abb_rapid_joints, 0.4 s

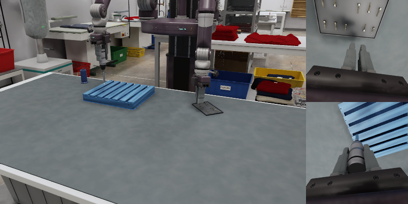R joints 5 46 18 75 0 41 -84, 538 -230 242, 0 0 -100, -98 19 0, 33. L joints 11 65 21 88 -7 -4 -52, 466 265 58, 18 3 -98, 74 66 15, 12. Torso joints 835. Base. Camera 1628 515 532, -85 -36 -38, -39 92 0
T_ROB_R: MoveAbsJ [4.9,46.1,17.5,75.3,-0.3,40.9,-83.8], vmax, fine, tool0;
T_ROB_R: g_MoveTo 32.7;
T_ROB_L: MoveAbsJ [11.0,64.8,20.8,87.7,-7.1,-3.5,-52.2], vmax, fine, tool0;
T_ROB_L: g_MoveTo 11.9;
Set_torso [835.2];
Set_base [0.0,0.0,0.0];

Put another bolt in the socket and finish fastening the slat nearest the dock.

T_ROB_R: MoveAbsJ [8.5,48.1,19.6,69.0,-0.3,43.3,-89.0], vmax, fine, tool0;
T_ROB_R: g_MoveTo 0.0;
T_ROB_L: MoveAbsJ [12.5,76.1,2.3,91.8,2.6,5.0,-65.9], vmax, fine, tool0;
Set_torso [837.2];
